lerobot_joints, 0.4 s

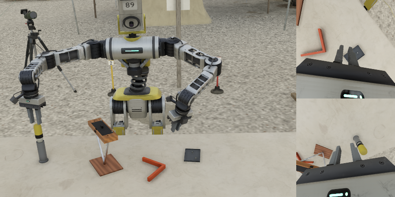R joints 89 47 -87 54 -92 92 27, 557 -407 272, 0 0 -100, -33 -94 0, 30. L joints 76 45 -91 79 -75 87 -113, 442 223 163, -33 -24 -91, -57 82 -1, 15. Torso joints 479. Base. Camera 1914 204 922, -92 -7 -38, -5 100 -4
{"right_j1.pos": 89.4, "right_j2.pos": 46.6, "right_j3.pos": -86.6, "right_j4.pos": 54.2, "right_j5.pos": -92.0, "right_j6.pos": 92.1, "right_j7.pos": 26.8, "right_grip.pos": 27, "left_j1.pos": 75.9, "left_j2.pos": 44.7, "left_j3.pos": -90.7, "left_j4.pos": 78.5, "left_j5.pos": -74.9, "left_j6.pos": 86.7, "left_j7.pos": -113.5, "left_grip.pos": 14, "t1.pos": 478.8, "forward.pos": 0.0, "left.pos": 0.0, "turn_left.pos": 0.0}

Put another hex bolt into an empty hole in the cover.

{"right_j1.pos": 89.4, "right_j2.pos": 46.7, "right_j3.pos": -86.6, "right_j4.pos": 54.3, "right_j5.pos": -92.0, "right_j6.pos": 92.1, "right_j7.pos": 26.9, "right_grip.pos": 27, "left_j1.pos": 74.2, "left_j2.pos": 52.0, "left_j3.pos": -94.1, "left_j4.pos": 89.2, "left_j5.pos": -88.2, "left_j6.pos": 79.7, "left_j7.pos": -122.3, "left_grip.pos": 14, "t1.pos": 478.8, "forward.pos": 0.0, "left.pos": 0.0, "turn_left.pos": 0.0}
